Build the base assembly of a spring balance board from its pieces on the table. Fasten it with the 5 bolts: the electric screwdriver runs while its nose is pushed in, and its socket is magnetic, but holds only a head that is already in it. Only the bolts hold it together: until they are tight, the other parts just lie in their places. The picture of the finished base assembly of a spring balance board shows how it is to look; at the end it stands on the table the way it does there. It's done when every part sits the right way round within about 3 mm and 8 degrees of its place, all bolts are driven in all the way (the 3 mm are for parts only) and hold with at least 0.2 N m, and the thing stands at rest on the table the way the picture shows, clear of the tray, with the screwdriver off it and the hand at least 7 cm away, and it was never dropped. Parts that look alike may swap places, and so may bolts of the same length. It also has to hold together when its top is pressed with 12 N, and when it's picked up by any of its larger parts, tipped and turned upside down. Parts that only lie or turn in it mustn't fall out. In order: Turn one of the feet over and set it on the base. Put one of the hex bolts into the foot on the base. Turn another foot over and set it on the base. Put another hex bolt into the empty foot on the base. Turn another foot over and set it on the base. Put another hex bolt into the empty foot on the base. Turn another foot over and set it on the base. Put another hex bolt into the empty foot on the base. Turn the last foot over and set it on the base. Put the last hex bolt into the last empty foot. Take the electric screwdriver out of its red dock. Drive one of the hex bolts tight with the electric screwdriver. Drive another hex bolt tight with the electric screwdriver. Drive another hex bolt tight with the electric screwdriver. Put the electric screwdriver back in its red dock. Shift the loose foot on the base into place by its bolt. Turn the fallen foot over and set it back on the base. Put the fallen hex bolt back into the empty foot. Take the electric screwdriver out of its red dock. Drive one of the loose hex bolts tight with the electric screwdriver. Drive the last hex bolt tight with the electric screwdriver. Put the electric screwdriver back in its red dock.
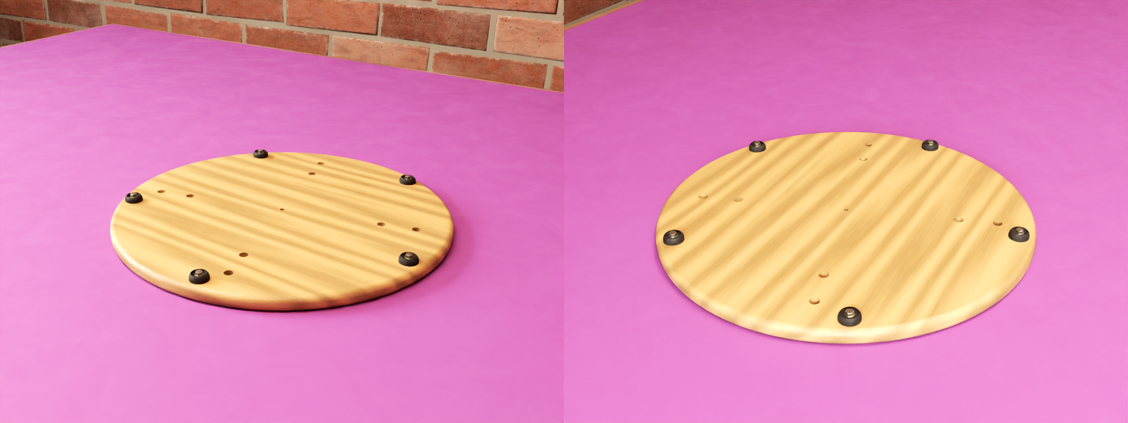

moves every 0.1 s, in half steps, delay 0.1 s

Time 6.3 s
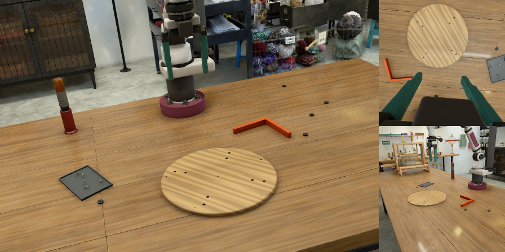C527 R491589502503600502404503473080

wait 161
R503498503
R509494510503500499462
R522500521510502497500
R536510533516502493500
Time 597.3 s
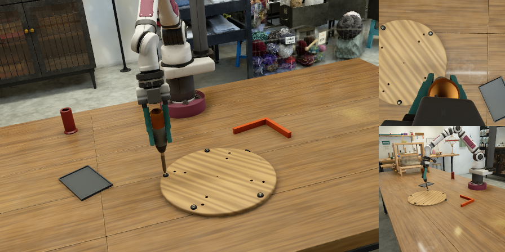C527 R470625482506597477402501481032

R500502500
R500502500
R500502500
R500502500
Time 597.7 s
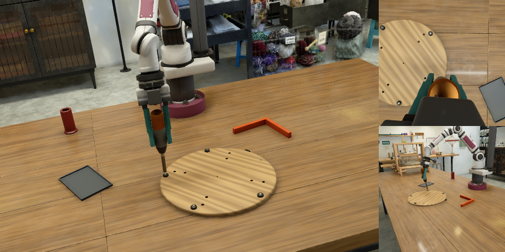C527 R470626482506597477402501481032

R500502500
R500502500
hold
hold
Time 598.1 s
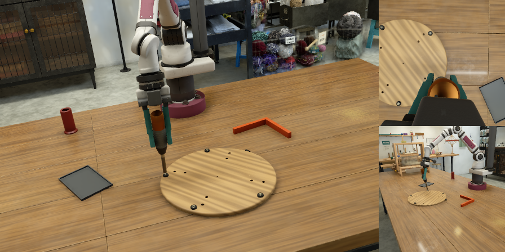C527 R470627482506597477402501481032

hold
hold
hold
R500502500
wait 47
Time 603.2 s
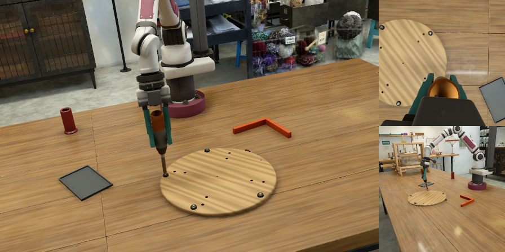C527 R470627482506597477402501481032

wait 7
R501502503498500499500
R500502504496500499500
R499502508494500498500
R498500510493500495500
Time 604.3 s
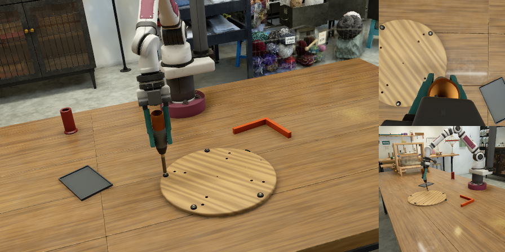C527 R470627482506597475402501481032

R498500510493500495500
R498500510493500497500
R498500512493500497500
R498500512493500497500
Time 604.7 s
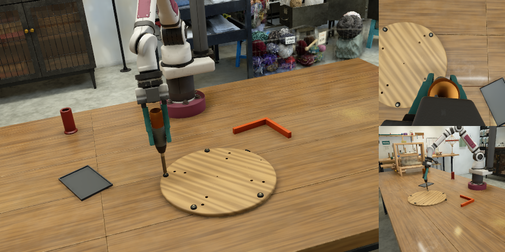C527 R469626484508595469402502480032

R498502510494500498500
R499502508496500499500
R500502506498498499500
R500502504
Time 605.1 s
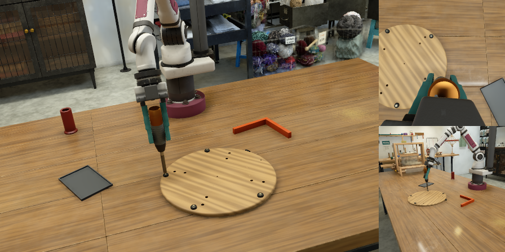C527 R469626486510592463402503480032

R499502502501500498500
R499502502
hold
R502502501502500501500
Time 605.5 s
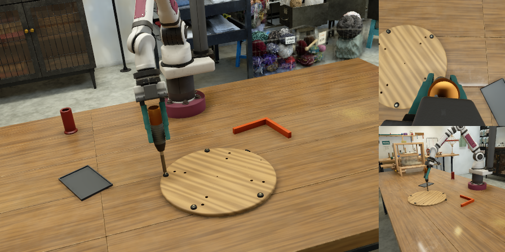C527 R468626486511592462402503480032

hold
hold
hold
hold
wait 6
